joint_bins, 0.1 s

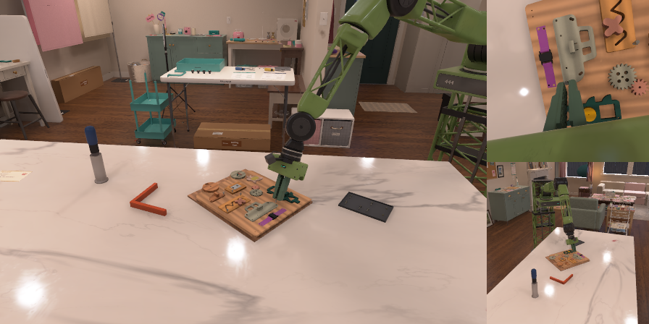R joints 5 71 76 39 13 -56, 1108 -57 33, 39 11 -91, 24 -97 -1, 6. Torso joints 816. Base. Camera 1653 575 593, -49 -74 -45, -83 55 0

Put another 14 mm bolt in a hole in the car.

128 128 129 130 126 126 1 128 128 128 128
